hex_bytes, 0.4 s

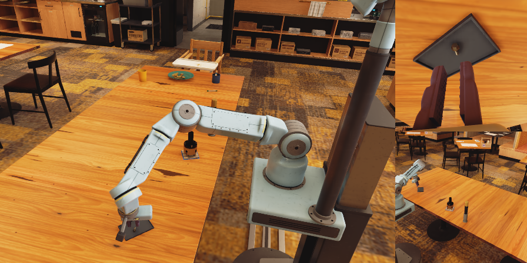R -205 818 753, -3 97 25, -99 0 -12, 17. Base. Camera 881, 2 49 87, 100 -4 0

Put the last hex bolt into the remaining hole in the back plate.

8348118B08467818BEC4E800800800
